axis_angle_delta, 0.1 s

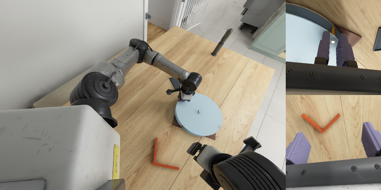R 362 38 274, 13 11 -98, 64 -77 0, 94. L 434 371 63, -1 0 -100, 16 99 0, 16. Base. Camera 165 66 675, 4 49 -87, 100 -8 0

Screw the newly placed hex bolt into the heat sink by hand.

right position: 0.0 0.0 0.0
left position: 0.0 -0.1 0.0; rotation: 0.00 0.00 1.00 27.9
base: 0.0 0.0 0.0
